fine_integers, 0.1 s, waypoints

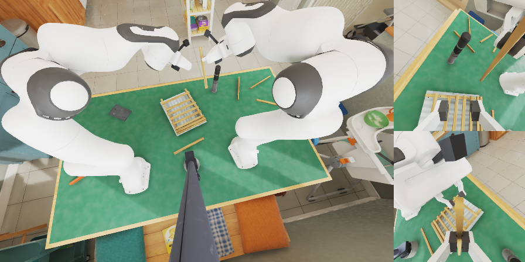R 512 -186 355, 17 80 -57, 80 -45 -39, 6. L 531 -87 306, -1 -71 -71, -87 -35 36, 31. Camera -105 -11 887, 35 -7 -93, -21 -98 0
51151,-18599,35462,-20619,-9524,-7116,597,53114,-8701,30634,20882,-12076,4928,3054

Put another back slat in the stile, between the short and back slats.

52045,-18660,35107,-21495,-7691,-7297,49,53114,-8676,30653,20881,-12075,4940,3054
